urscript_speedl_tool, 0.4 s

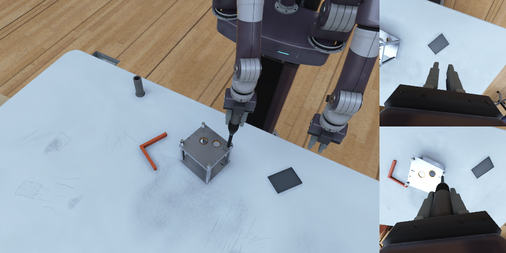R 148 800 594, -4 100 -6, 99 3 -16, 38. L 402 813 501, 0 100 0, 90 0 -43, 22. Base. Camera 1863, 0 81 58, 100 0 0

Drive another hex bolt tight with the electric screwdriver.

speedl(in_tool([0.000, -0.001, 0.005, 0.00, 0.00, 0.00]), a=5) # right
rq_move(255) # right
speedl(in_tool([0.000, 0.001, 0.000, 0.00, 0.00, 0.00]), a=5) # left
rq_move(196) # left
set_base([0.000, 0.000, 0.000])
